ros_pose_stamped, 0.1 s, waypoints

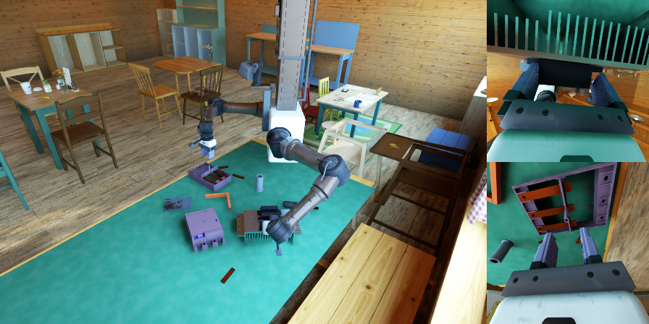R 434 72 174, 0 0 -100, 77 -64 0, 40. L 96 584 121, 7 -81 -58, 100 6 4, 88. Base. Camera 203 1525 1024, 2 -85 -53, -100 -2 0
right_pose: {position: {x: 0.4341, y: 0.0717, z: 0.1742}, orientation: {x: 0.906, y: 0.422, z: 0.002, w: 0.001}}
right_gripper: {position: 0.0404}
left_pose: {position: {x: 0.0959, y: 0.5839, z: 0.1208}, orientation: {x: 0.618, y: 0.640, z: -0.299, w: 0.345}}
left_gripper: {position: 0.0877}
base: {forward: 0.0000, left: 0.0000, turn_left: 0.000}

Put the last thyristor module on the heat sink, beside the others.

right_pose: {position: {x: 0.4343, y: 0.0718, z: 0.1749}, orientation: {x: 0.906, y: 0.422, z: 0.002, w: 0.001}}
left_pose: {position: {x: 0.0965, y: 0.5835, z: 0.1244}, orientation: {x: 0.618, y: 0.640, z: -0.298, w: 0.347}}
left_gripper: {position: 0.0777}
